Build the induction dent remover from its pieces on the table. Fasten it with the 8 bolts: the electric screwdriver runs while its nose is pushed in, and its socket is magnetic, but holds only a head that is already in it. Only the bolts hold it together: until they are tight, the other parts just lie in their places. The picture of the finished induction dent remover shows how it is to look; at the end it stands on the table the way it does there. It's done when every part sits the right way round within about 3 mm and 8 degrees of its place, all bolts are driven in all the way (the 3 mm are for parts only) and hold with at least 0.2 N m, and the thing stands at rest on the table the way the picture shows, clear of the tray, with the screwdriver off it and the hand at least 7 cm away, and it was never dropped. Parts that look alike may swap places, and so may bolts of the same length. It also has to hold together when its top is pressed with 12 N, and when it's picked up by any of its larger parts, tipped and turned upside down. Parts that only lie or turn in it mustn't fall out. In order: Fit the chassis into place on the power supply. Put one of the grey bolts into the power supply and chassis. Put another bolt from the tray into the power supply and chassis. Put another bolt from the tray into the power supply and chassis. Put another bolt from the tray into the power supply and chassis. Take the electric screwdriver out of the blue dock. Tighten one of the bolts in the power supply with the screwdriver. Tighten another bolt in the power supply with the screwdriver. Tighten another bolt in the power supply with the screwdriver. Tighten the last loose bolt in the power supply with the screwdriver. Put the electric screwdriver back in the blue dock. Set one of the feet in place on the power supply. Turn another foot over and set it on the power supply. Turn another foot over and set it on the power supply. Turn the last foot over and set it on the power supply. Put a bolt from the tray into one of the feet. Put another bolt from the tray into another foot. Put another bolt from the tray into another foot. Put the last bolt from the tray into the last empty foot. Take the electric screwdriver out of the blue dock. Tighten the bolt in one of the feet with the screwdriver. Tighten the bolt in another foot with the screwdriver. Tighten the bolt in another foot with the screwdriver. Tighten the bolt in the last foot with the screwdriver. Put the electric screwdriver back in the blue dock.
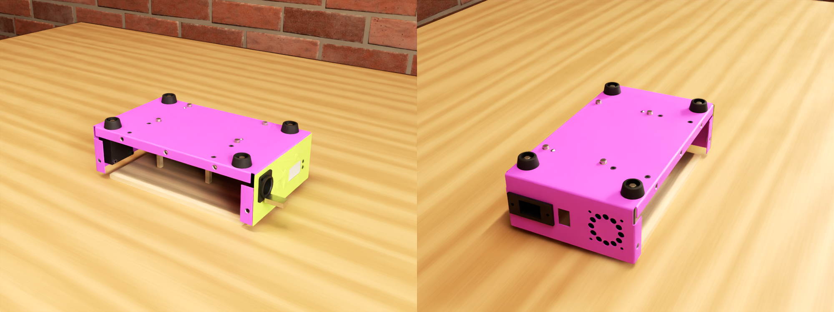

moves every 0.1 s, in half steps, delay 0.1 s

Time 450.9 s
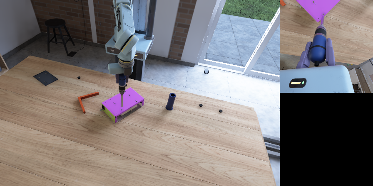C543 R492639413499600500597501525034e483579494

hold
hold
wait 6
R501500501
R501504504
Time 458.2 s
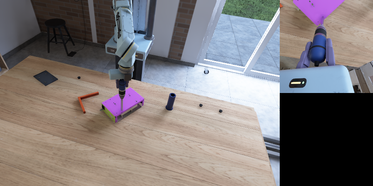C543 R492646415499600500597501525034e482579494

R521456507500502500500
R538464512500504500500
R553468517500506500500
R563472522500506500500
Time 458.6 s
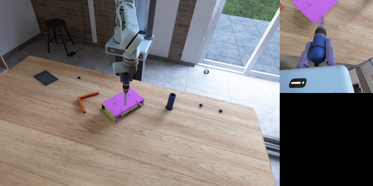C543 R500637417499600500598501522034e487574497

R571474524500508500500
R580478527500508500500
R588480530500508500500
R595482531500510500500
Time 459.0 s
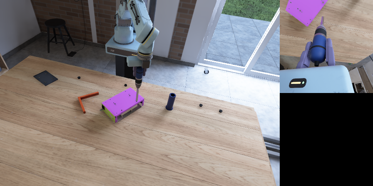C543 R517632423499600500599501516034e495570501

R600482532500510500500
R597486532500510500500
R595490531500510500500
R598492531500510500500
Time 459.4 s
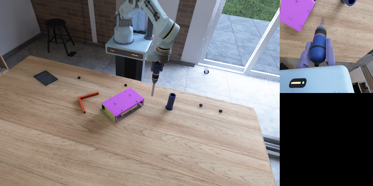C543 R538629430500600500600501508034e507570505

R600496532500510500500
R601500534500510500500
R592508531500508500500
R568538521500506500500
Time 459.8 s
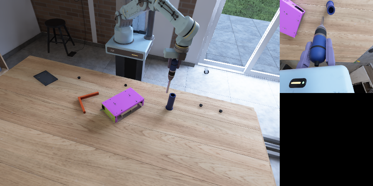C543 R560630437499600500600501501034e519574507

R538566512500504500500
R514580505
R503578503
R499572501
